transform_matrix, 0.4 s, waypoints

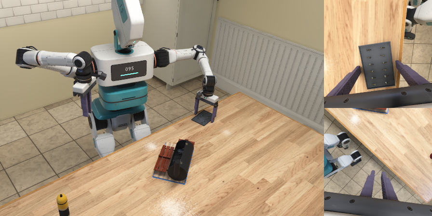R 372 -291 300, 0 0 -100, 76 -65 0, 21. L 266 459 12, 0 0 -100, -91 -42 0, 114. Base. Camera 1522 -521 1094, -74 39 -55, 44 90 6
right matrix: 0.650 0.760 -0.001 0.372 0.760 -0.650 -0.002 -0.291 -0.003 0.001 -1.000 0.300; gripper: 0.021
left matrix: 0.419 -0.908 0.001 0.266 -0.908 -0.419 -0.001 0.459 0.001 0.000 -1.000 0.012; gripper: 0.114
base: 0.000 0.000 0.000

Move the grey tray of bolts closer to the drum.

right matrix: 0.648 0.761 0.001 0.372 0.761 -0.648 -0.004 -0.290 -0.002 0.003 -1.000 0.300
left matrix: 0.420 -0.908 0.000 0.266 -0.908 -0.420 -0.002 0.459 0.002 0.000 -1.000 0.027
base: 0.000 0.000 0.001
